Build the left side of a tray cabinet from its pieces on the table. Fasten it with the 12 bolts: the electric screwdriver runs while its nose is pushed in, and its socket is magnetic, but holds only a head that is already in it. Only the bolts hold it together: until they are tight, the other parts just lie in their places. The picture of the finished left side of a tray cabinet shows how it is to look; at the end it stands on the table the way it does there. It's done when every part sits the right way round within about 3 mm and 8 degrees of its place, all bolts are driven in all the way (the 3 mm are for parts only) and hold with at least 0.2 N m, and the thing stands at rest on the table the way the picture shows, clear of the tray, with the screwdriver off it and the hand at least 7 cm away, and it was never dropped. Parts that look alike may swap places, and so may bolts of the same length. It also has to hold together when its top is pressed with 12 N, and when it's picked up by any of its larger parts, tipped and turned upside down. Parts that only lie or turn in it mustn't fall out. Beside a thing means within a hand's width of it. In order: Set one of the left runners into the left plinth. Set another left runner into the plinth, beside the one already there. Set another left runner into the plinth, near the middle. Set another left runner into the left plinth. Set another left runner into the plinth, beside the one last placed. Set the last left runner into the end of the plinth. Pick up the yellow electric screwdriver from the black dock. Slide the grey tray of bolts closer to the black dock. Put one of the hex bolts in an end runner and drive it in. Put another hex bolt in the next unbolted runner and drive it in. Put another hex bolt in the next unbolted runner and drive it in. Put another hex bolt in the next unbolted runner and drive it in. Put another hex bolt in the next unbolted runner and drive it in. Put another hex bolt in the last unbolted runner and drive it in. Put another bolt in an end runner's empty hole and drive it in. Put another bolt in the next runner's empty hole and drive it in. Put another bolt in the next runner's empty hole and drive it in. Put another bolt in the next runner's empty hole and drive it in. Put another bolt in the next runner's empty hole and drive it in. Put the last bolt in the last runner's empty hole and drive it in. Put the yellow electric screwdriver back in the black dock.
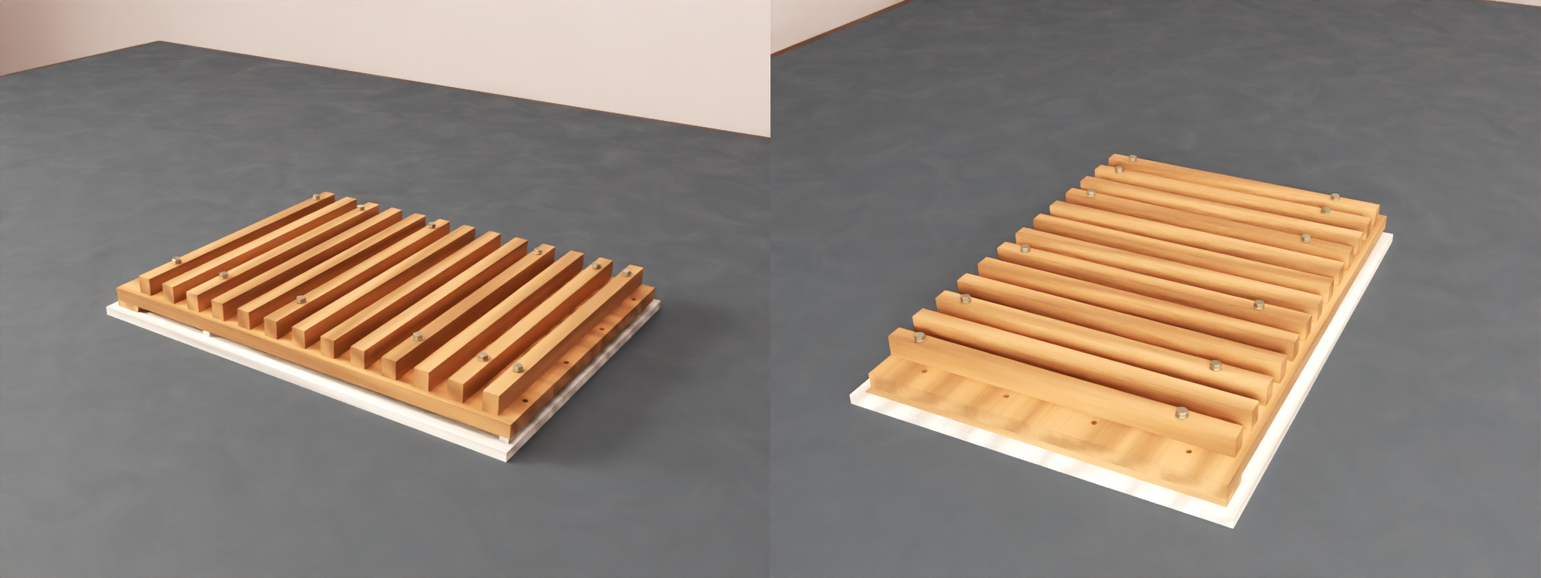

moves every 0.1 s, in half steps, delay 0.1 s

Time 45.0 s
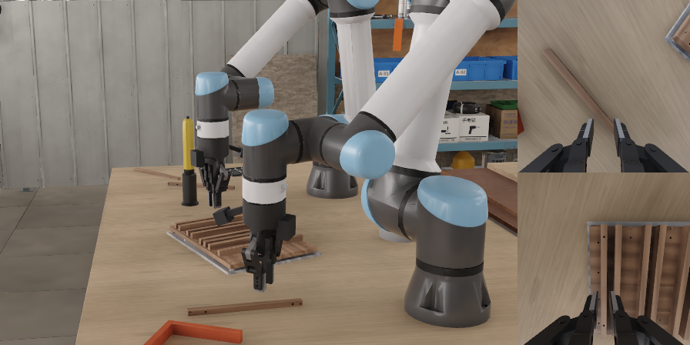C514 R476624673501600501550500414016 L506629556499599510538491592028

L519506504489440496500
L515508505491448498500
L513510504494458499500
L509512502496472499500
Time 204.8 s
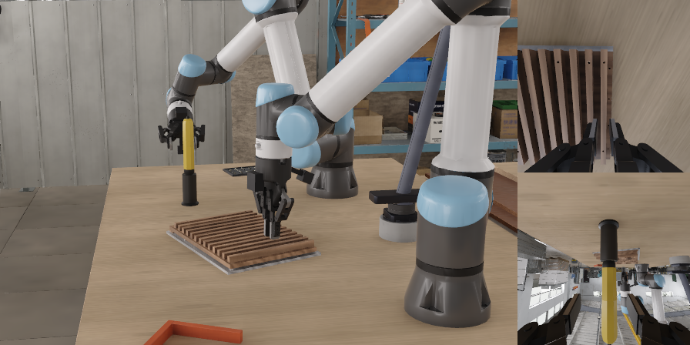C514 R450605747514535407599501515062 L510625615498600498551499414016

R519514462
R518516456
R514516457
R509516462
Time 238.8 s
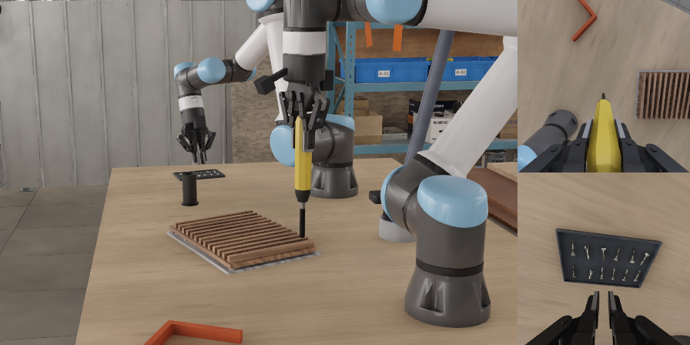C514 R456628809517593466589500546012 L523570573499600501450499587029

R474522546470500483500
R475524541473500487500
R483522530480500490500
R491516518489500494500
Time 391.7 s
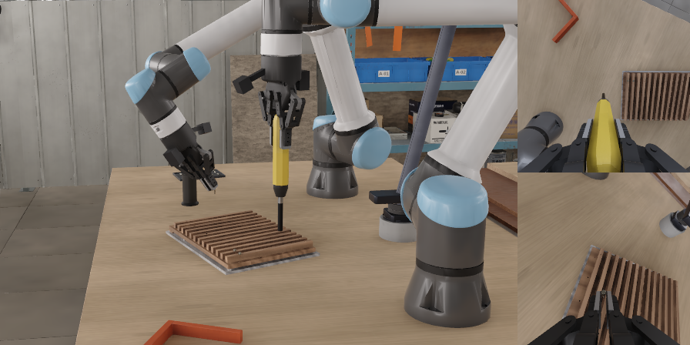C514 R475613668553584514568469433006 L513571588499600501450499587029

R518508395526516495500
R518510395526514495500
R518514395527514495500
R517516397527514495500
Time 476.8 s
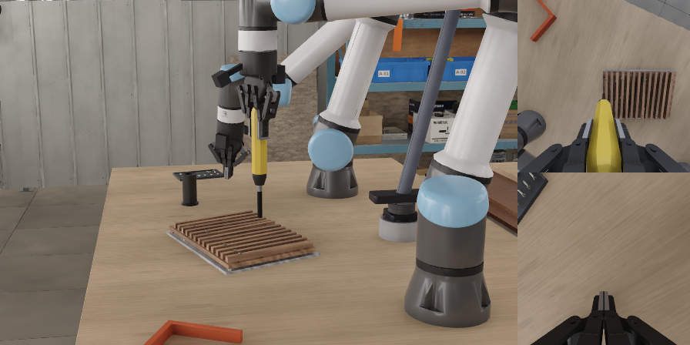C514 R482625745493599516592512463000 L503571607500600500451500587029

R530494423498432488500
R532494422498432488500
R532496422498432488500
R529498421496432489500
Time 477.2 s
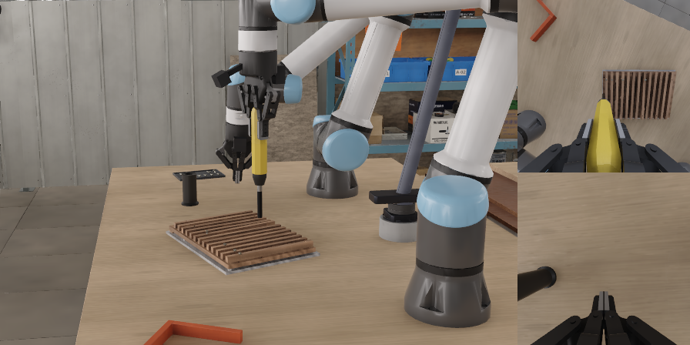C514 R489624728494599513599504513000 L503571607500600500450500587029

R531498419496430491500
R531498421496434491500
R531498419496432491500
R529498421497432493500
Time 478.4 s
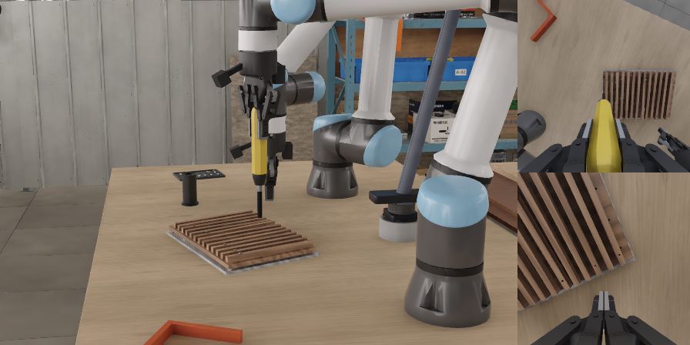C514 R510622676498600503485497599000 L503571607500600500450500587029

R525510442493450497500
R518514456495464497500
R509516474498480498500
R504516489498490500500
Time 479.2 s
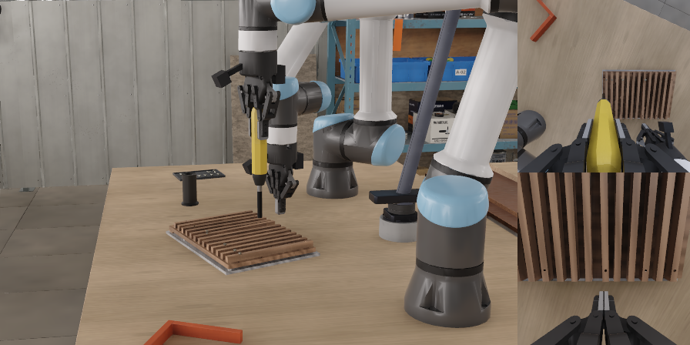C514 R516626664499600500450499587000 L503571607500600501450500587029

hold
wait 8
R500502500
R498510500
R496516501498500498500
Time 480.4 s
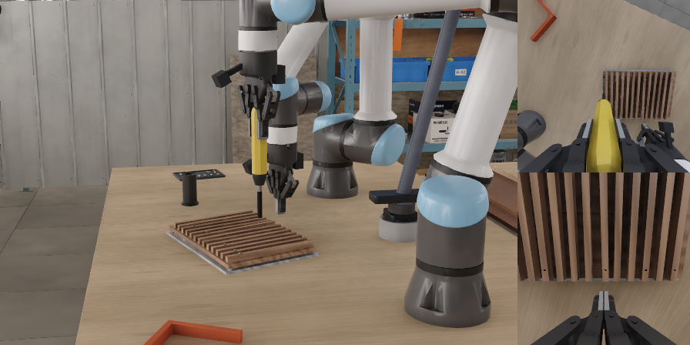C514 R516627664499600500451500587000 L503571607500600500450500587029

R496518501
R498514500
hold
hold
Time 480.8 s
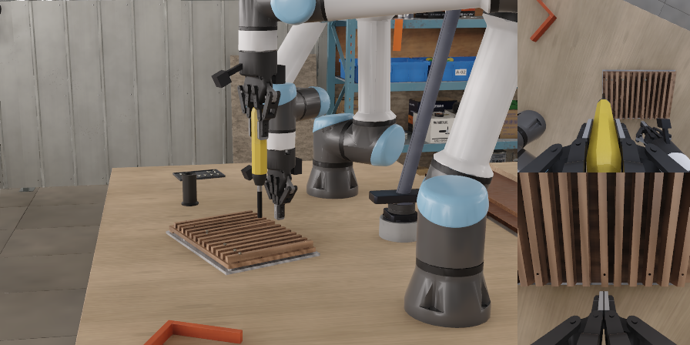C514 R515630664500600499451501587000 L503571607500600500450500587029

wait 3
R500504498
R498508498
R498510500
R500510500
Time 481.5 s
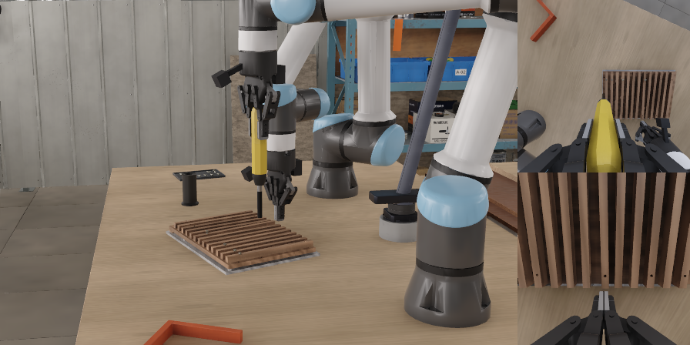C514 R515631664500600499451501587000 L503571607500600500450500587029

R502510500
R502508500
R500504500
hold
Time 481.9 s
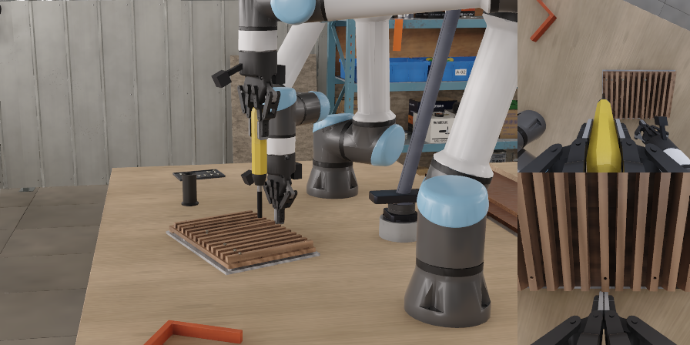C514 R515633664500600499451501587000 L503571607500600500450500587029

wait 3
R500500498
hold
R498500498
hold
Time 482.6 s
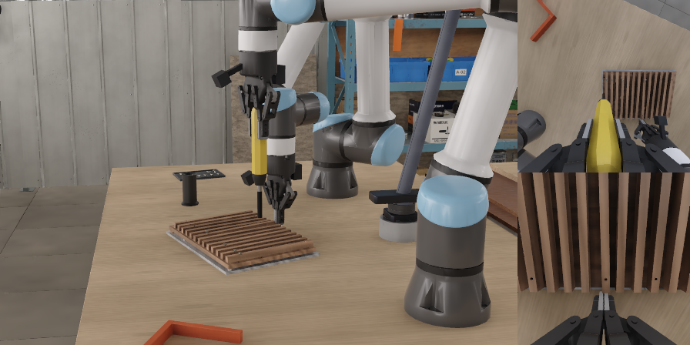C514 R515633663500600499451501587000 L503571607500600500450500587029

hold
R498500500
R498500498
R498500498
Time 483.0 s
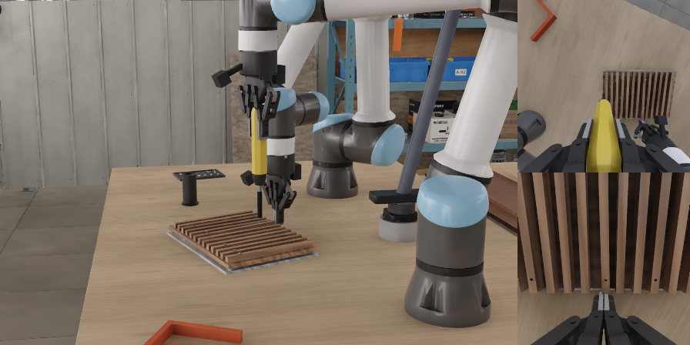C514 R514633663500600499451501587000 L503571607500600500450500587029

R498500498
hold
hold
hold
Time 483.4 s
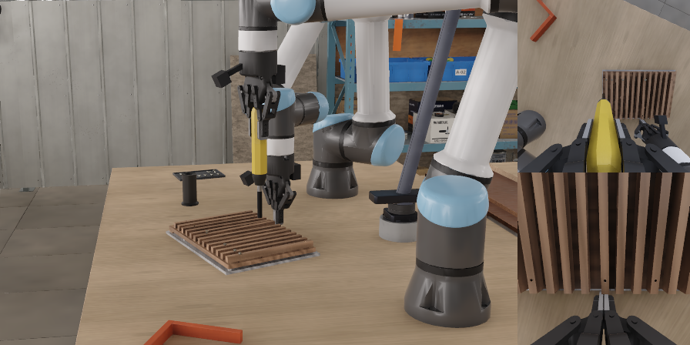C514 R514633663500600499451501587000 L503571607500600500450500587029

hold
hold
hold
hold
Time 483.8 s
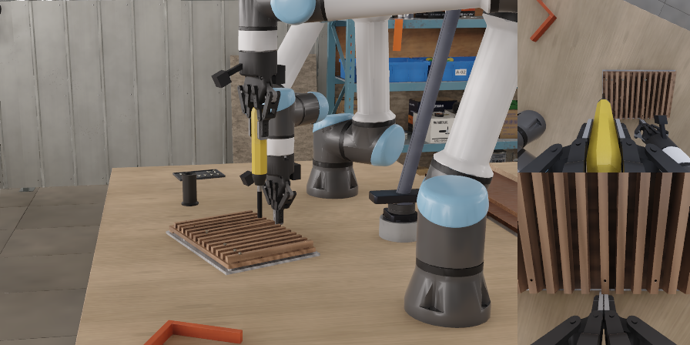C514 R514633663500600499451501587000 L503571607500600500450500587029

R498498498
R496496499
R496494499
R497496496
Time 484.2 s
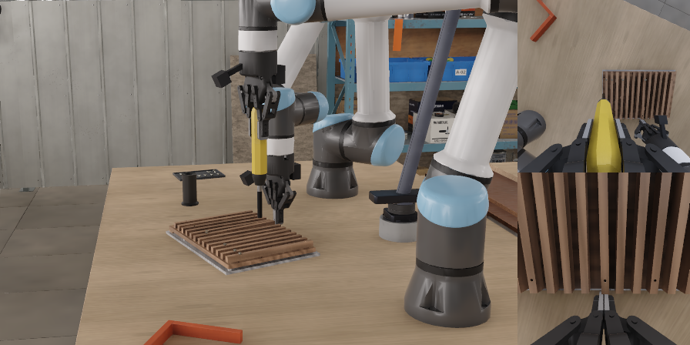C514 R514633663500600499451501587000 L503571607500600500450500587029

R497498494
R498498492
R498496492
hold
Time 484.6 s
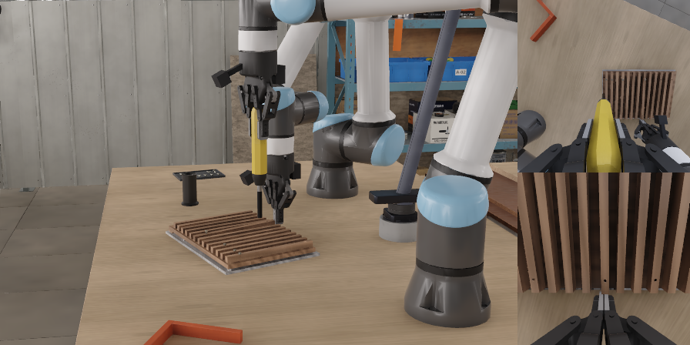C514 R514632663500600499451501587000 L503571607500600500450500587029

R497498494
hold
hold
hold
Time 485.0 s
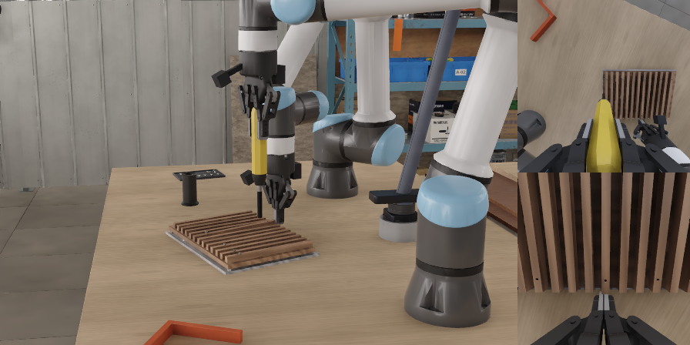C514 R515632662500600499451501587000 L503571607500600500450500587029

hold
hold
hold
hold
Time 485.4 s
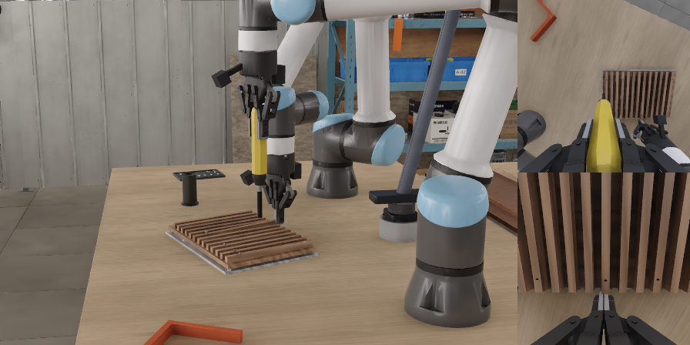C514 R515632662500600499451501587000 L503571607500600500450500587029

hold
hold
hold
hold
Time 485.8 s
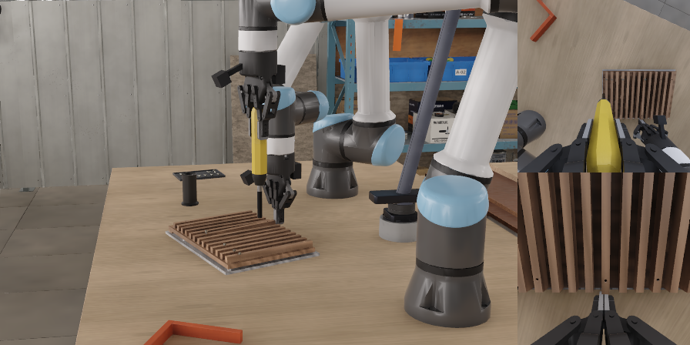C514 R515632662500600499451501587000 L503571607500600500450500587029

R496498499
R494498499
R493500497
R495502497
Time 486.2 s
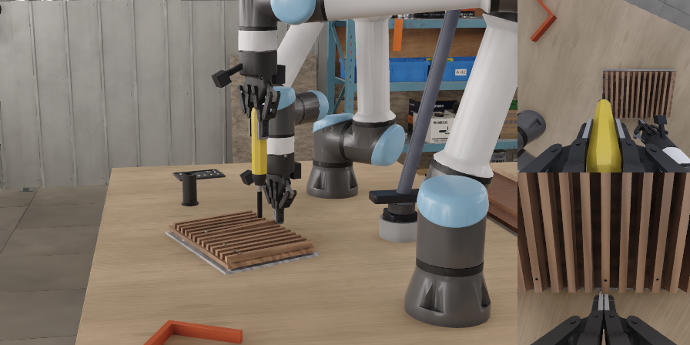C514 R514632662500600499451501587000 L503571607500600500450500587029

R495504497
R496506499
hold
hold
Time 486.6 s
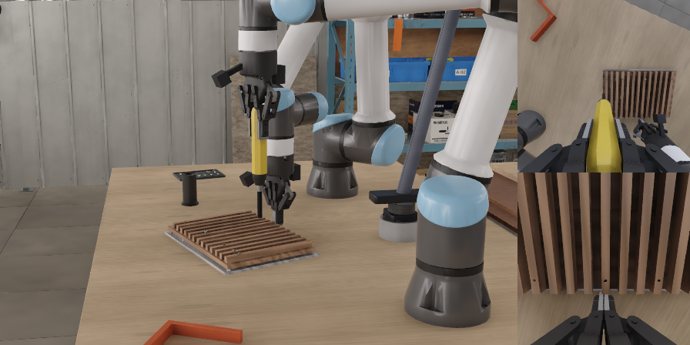C514 R514633662500600499451501587000 L503571607500600500450500587029

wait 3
R498498498
R500498500500500502505
R504500501
R507502503500500500506
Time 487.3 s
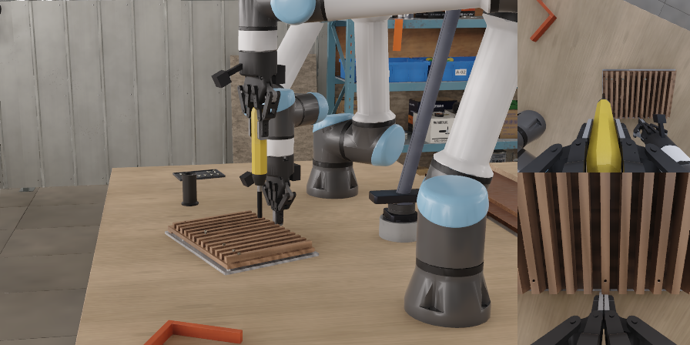C514 R514633662500600499451501587000 L503571607500600500450500587029

R507500503
R500500500
hold
hold
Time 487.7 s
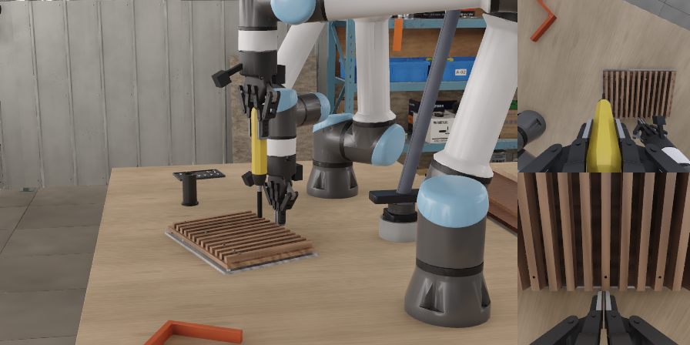C514 R515633662500600499451501587002 L503571607500600501450500587029

hold
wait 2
R500496500
R502490502
R503480504
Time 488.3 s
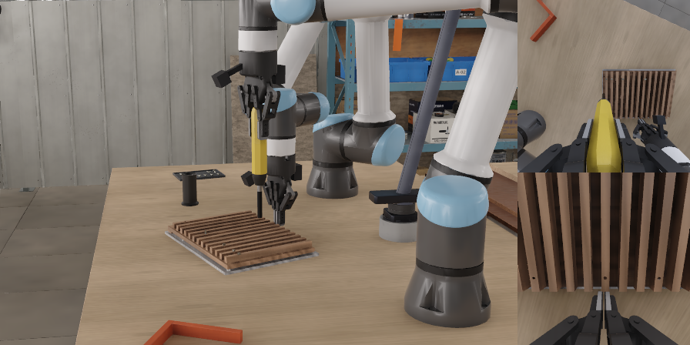C514 R515633663500600499451501587002 L503571607500600500450500587029

R503472504
R503472504
R503478504500500502500
hold
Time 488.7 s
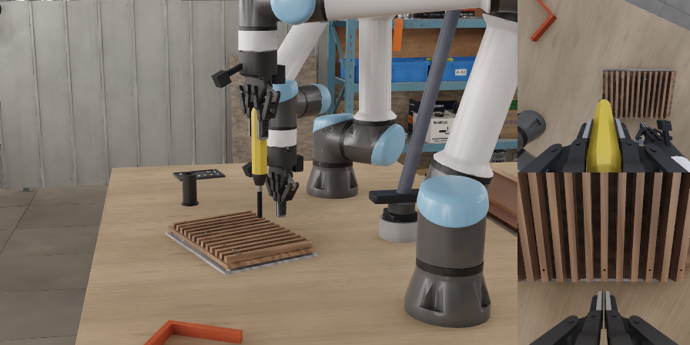C514 R516627663500600499451501587002 L503571607500600501450500587029

R500496502
hold
hold
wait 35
R497500505500506500500 L495500505
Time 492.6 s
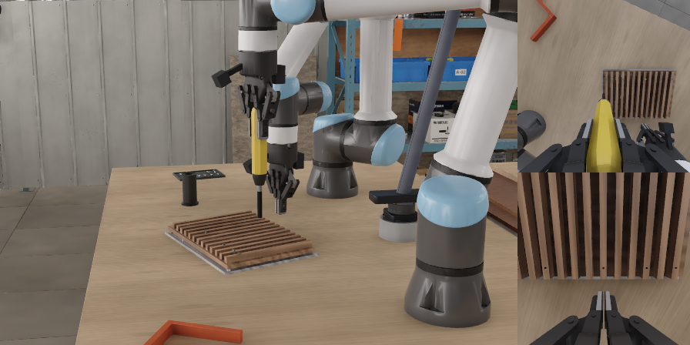C514 R516626664499600499451500587002 L503571607500600500450500587029

R492502514502514500510 L488502511
R487502529502526500500 L476506521
R482500544502538502500 L463508532
R479500559502550502500 L451512542
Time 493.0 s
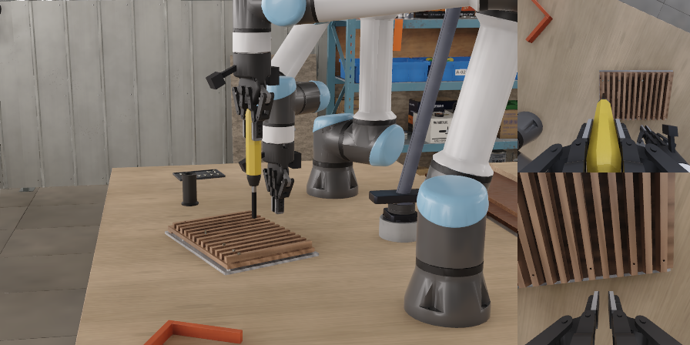C514 R514627668499600500464499593012 L499572611500600500450500587029

R473500570503562504500 L441516552
R469500573503566504500 L436518557
R466500574505566503500 L434520558
R466500574505566503500 L432520558
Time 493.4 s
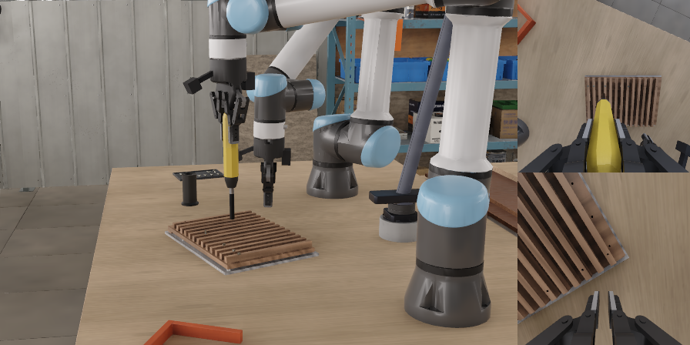C514 R507626683498600502509498600012 L486576622500600500450500587029

R468500574503568506500 L434520558
R469500573503566506500 L443516550
R468500574505568507500 L451514540
R468502576505566507500 L467508527
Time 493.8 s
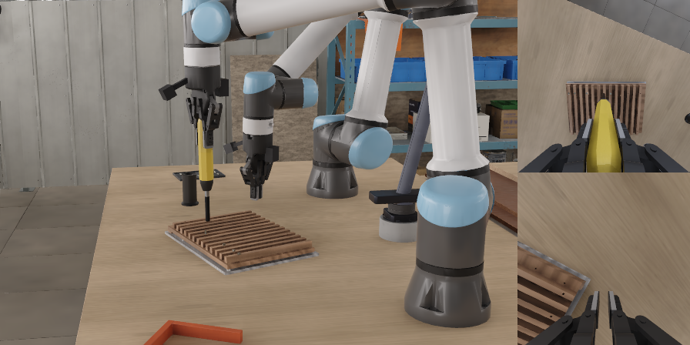C514 R500627700497600505557498582012 L473580634501600500450500587029

R469502579503568507500 L480504520
R469500579503568507500 L490500510
R467498580503568507500
R466498578502566510500
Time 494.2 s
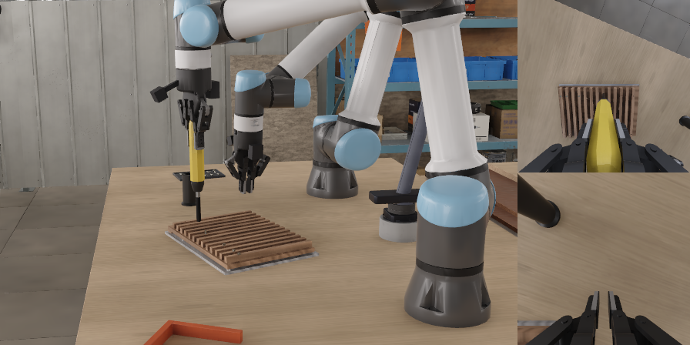C514 R493627717495600508590501544012 L469582637500600500451500587029

R468498578502566510500
R469500579504568509500
R466500578504568509500
R468500576502566512500
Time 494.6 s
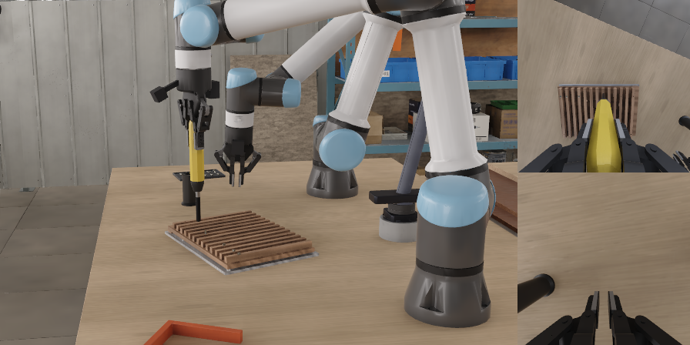C514 R487627734494599511600507494012 L469581637500600500450500587029

R470498575502564512500
R470500575502566512500
R468502576500568512500
R468502578500568512500
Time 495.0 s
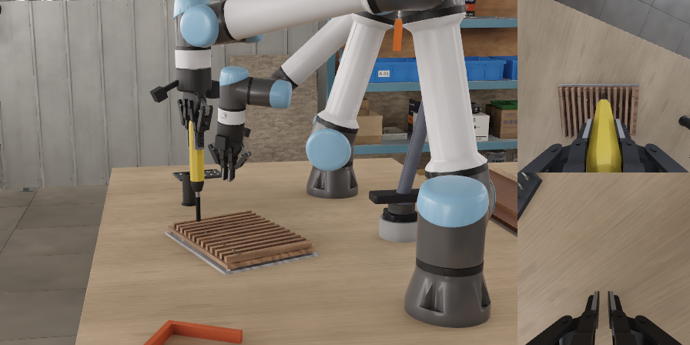C514 R480627751492599515584514448012 L469581637500600500450500587029

R468502578501566514500
R468500576501564514500
R468498576501566514500
R466500576501566514500
